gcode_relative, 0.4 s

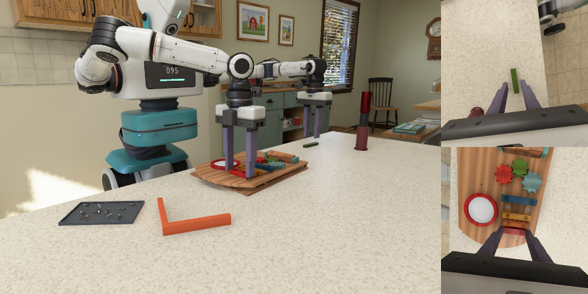R 530 -49 46, 0 0 -100, 100 5 0, 62. L 434 454 50, 0 0 -100, -100 7 0, 36. Base. Camera 1026 -543 283, -73 63 -25, 66 75 -2

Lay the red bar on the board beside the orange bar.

T1 G91 G1 X-0.9 Y0.1 Z2.0 A0.0 B0.0 C0.0 S77.3
T2 G91 G1 X-0.1 Y0.0 Z-11.7 A0.0 B0.0 C0.0 S39.9
